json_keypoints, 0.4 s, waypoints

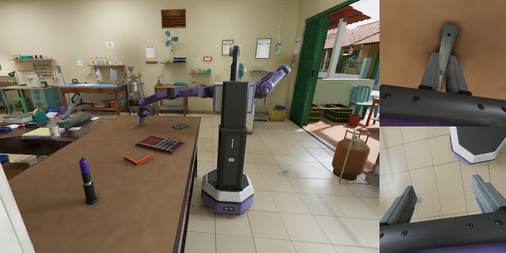R 372 -329 176, -43 0 -90, 0 100 0, 94. L 71 859 20, -18 12 -98, -56 -83 0, 16. Base. Camera -1594 204 581, 94 10 -33, 10 -99 0
{"right": {"points": [423.8, -329.4, 284.6, 372.2, -386.4, 176.3, 372.7, -272.4, 176.1]}, "left": {"points": [92.5, 845.2, 136.8, 61.3, 844.3, 19.6, 81.4, 873.9, 19.5]}, "base": [0.0, 0.0, 0.000]}

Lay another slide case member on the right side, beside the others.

{"right": {"points": [422.7, -330.8, 284.9, 371.1, -387.2, 176.3, 372.9, -273.2, 176.1]}, "left": {"points": [102.7, 836.8, 175.9, 75.6, 838.5, 58.6, 84.2, 856.5, 58.6]}, "base": [0.2, 0.0, -0.001]}
